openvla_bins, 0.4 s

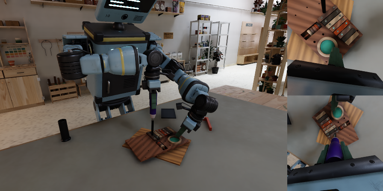R 42 41 736, 4 95 31, 14 30 -94, 34. L 170 188 779, -44 74 51, 47 -30 83, 0. Base. Camera 472, -3 -95 -31

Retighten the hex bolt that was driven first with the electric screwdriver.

114 122 144 126 69 109 47 128 128 128 128 128 128 0 128 128 128
